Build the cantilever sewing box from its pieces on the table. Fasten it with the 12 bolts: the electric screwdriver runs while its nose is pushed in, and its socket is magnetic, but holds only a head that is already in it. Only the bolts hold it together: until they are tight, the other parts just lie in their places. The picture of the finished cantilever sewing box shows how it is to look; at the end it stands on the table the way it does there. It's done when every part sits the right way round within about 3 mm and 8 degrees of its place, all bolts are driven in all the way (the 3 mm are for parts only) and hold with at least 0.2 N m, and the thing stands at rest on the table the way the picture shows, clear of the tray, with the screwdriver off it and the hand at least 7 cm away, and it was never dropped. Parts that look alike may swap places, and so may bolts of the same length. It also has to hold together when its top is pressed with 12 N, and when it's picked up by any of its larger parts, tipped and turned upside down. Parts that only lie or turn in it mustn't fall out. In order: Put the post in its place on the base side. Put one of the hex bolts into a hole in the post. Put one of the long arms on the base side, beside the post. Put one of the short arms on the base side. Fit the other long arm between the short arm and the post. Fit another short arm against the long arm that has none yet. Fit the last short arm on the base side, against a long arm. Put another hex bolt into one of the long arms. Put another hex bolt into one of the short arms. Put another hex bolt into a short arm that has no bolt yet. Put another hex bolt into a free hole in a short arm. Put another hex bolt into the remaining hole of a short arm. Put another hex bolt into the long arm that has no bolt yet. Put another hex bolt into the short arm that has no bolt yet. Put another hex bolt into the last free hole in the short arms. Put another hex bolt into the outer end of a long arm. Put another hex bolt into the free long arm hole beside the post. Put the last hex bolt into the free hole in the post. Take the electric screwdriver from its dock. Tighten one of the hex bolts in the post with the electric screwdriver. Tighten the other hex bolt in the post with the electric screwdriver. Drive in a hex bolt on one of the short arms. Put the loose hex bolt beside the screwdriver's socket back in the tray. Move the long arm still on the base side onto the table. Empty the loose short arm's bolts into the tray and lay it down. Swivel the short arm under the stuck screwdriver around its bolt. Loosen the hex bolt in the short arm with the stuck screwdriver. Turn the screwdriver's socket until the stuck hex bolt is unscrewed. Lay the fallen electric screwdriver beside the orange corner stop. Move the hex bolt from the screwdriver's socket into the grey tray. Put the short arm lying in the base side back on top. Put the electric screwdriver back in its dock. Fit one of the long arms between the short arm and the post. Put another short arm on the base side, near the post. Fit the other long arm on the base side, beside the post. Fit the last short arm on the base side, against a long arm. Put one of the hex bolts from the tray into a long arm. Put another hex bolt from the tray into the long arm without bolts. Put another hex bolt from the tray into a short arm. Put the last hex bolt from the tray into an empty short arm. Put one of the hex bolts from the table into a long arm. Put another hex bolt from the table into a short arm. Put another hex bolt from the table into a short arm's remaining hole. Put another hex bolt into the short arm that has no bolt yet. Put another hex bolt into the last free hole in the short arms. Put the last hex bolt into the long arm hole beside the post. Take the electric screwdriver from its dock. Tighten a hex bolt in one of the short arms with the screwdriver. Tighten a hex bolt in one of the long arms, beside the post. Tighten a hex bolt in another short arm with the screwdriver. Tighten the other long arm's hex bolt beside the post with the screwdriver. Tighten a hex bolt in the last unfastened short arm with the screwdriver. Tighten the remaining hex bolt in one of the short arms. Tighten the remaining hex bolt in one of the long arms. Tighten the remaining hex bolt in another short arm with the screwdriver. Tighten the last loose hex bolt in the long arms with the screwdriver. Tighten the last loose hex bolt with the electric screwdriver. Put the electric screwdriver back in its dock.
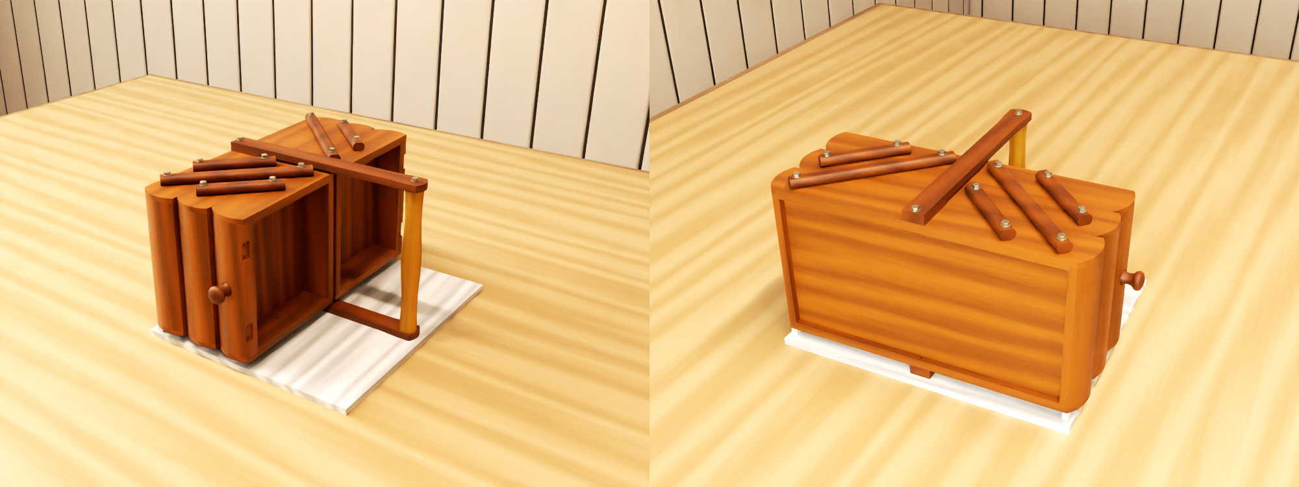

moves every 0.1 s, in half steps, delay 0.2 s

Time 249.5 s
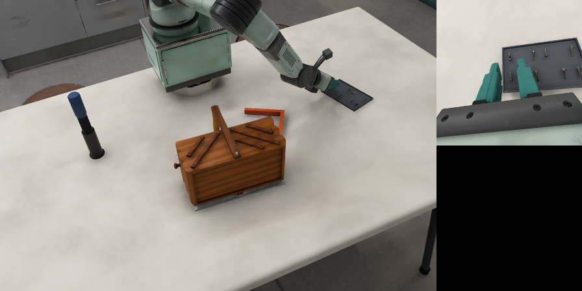C544 R580722547562557554566500425028e501622494

R500516497
R501512499
R503510497
R500508497
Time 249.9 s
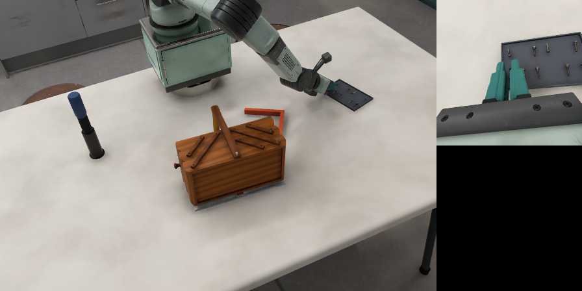C544 R580725547562557554566501425010e501626494

R500508497
R500508497
hold
R500504500
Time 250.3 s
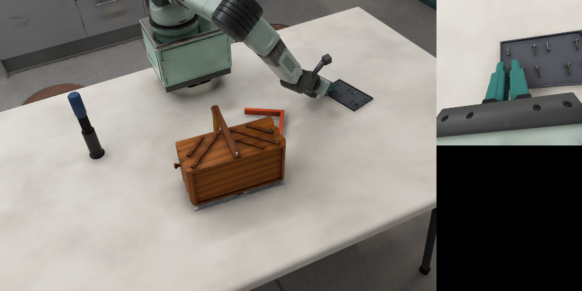C544 R580726547562557554566501425010e502626494

hold
Re493510496
hold
hold
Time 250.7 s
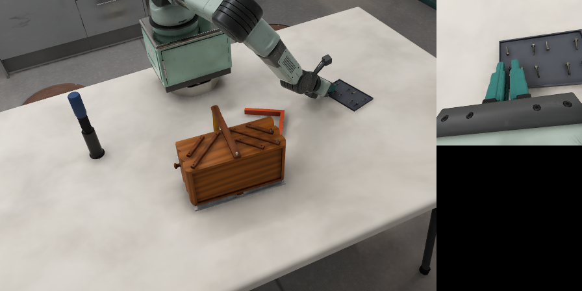C544 R580726547562557554566500425010e501627494

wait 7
R499504501500500500490
hold
hold
hold
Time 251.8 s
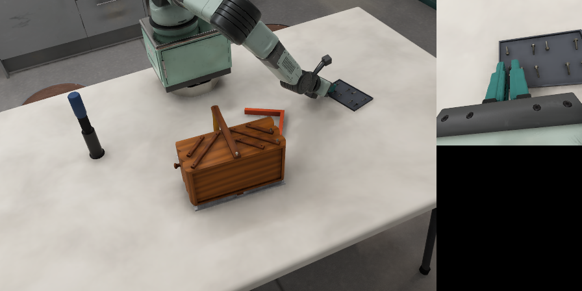C544 R580726547562556554566500425010e500628493

hold
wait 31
R499492499
R497474497498500504500
R485460478494498508500
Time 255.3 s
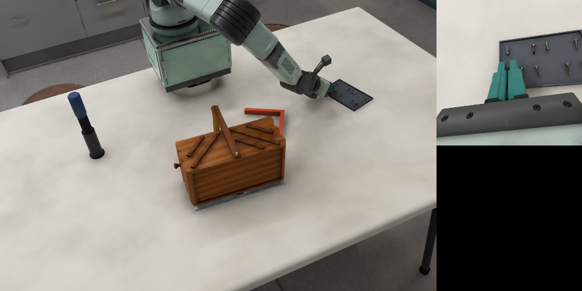C544 R580726547562557554566500425006e500627493

R466458455487494515500
R454458436482492519500
R449460428479492522500
R447458423478494523500
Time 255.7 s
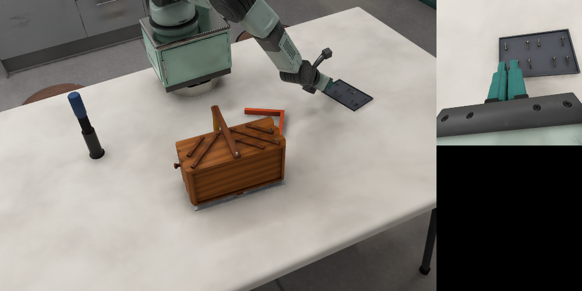C544 R574717538554567550568500427006e501607499

R446456422477494522500
R445456420477492522500
R445458420477492522500
R446458422477492522500
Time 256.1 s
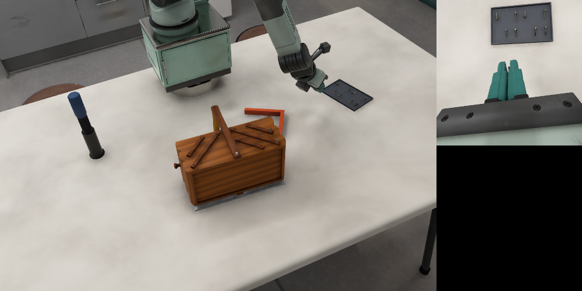C544 R562707520540582540572499430006e503587512

R447458423477492522500
R446456419474492522500
R446456419474492522500
R446456422475492520500
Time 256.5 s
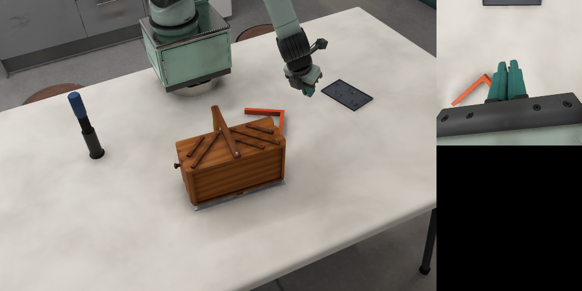C544 R552699505527592528575498434006e503579520

R446454419475492520500
R446454419474492519500
R448452418474492519500
R446454416474492519500
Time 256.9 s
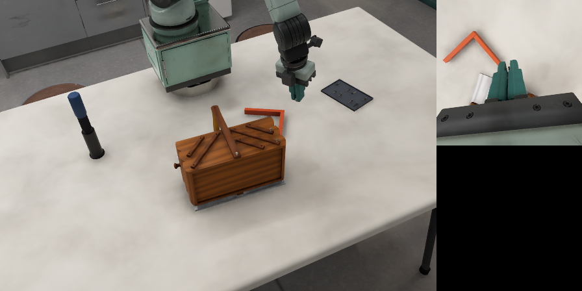C544 R539688486510599508580497440006e502571529

R446460416471492519500
R442468412470492517500
R441478410471490519500
R443492413471490519500
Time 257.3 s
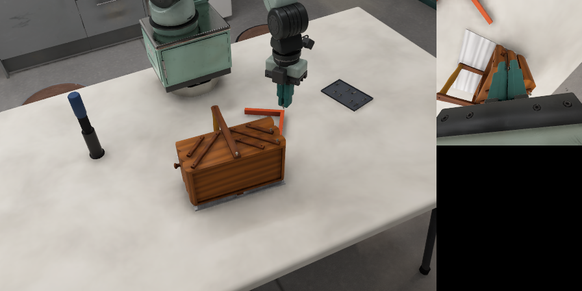C544 R527679467497599487584495446006e502569532

R449504416471492516500
R457514428474494513500
R468518445480494511500
R481522468489496505500
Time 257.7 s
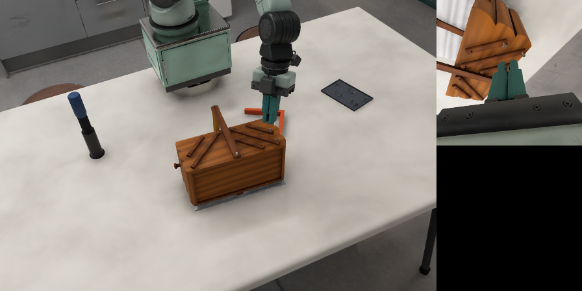C544 R516679449487594467587495452006e506574530

R492522488
R499516499499500501500
hold
R500502500
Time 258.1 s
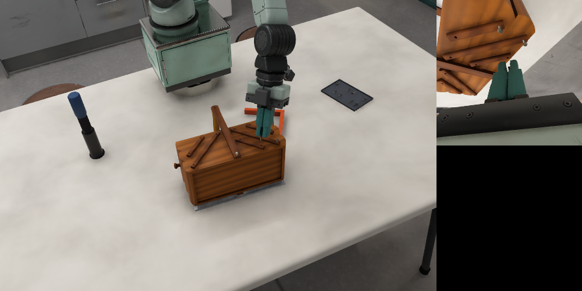C544 R514683445485591462588495453006e508577528

hold
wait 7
R500504500
R500508500499500499500
R501510501
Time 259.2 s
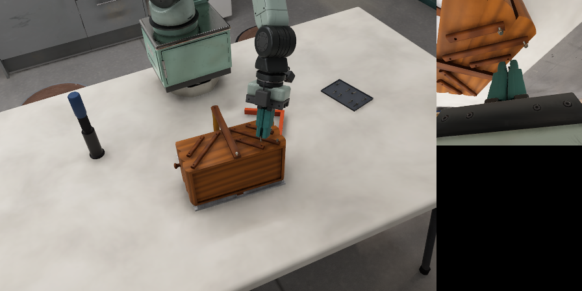C544 R514683445485591462588495453006e508578528

R501510501496500498500
R500510500
R500510500
R500508500
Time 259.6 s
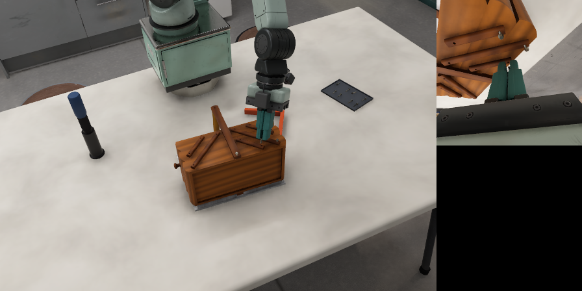C544 R514685445486591460588493454006e509578528

R500506500499500499500
R500506500
hold
R500504500
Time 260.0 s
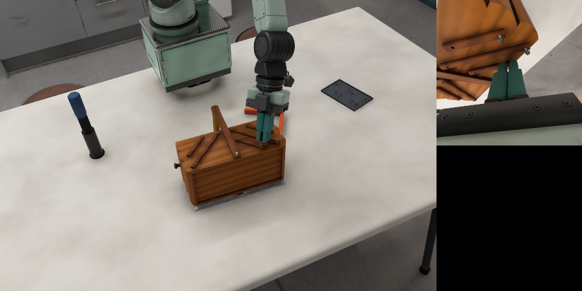C544 R514687445486590459588492454006e510579528

R500506500
R500506500
R500504500
R500504500
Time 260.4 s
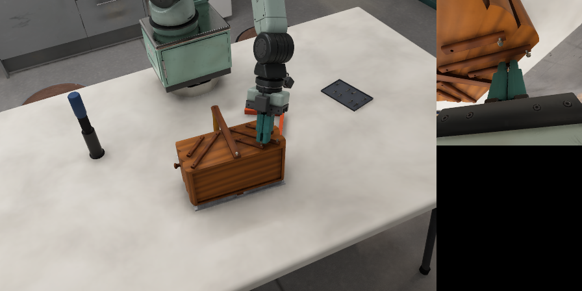C544 R514688445486590459588492454006e510580527

R500504500
R500504500
R500504500
R500504500
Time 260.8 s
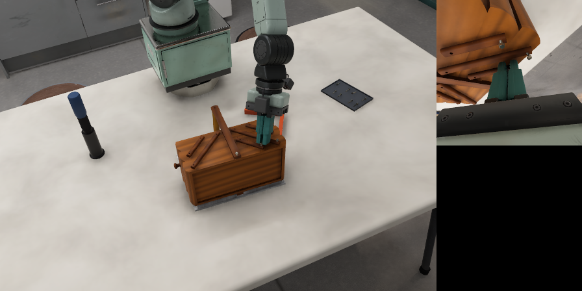C544 R514689445486590459588492454006e510580527

R500504500
R499506501
hold
R500500500
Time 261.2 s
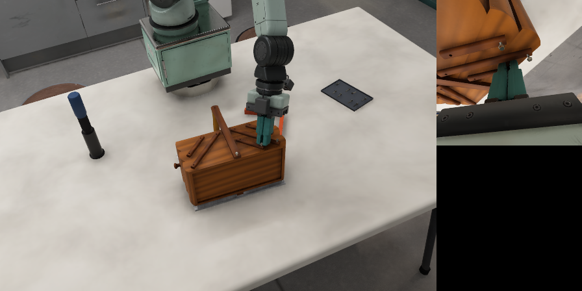C544 R514690445487590459588492454006e511581527

hold
hold
hold
hold
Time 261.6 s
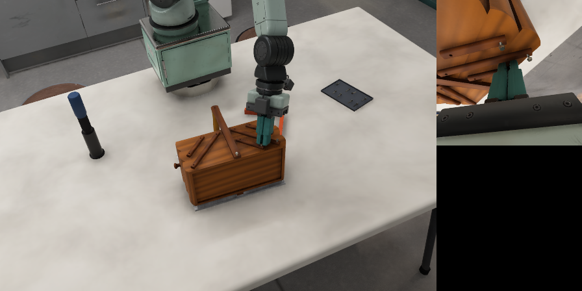C544 R514690445486590459588492454006e510581527

hold
hold
hold
hold
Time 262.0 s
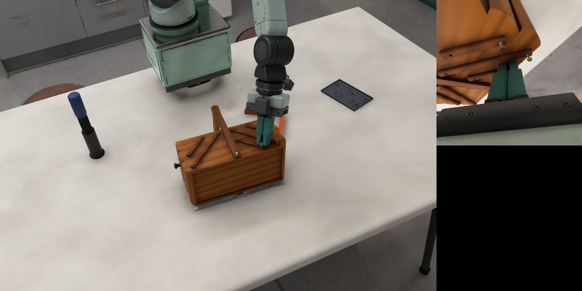C544 R514690445486590459588492454006e510581527

hold
hold
hold
hold
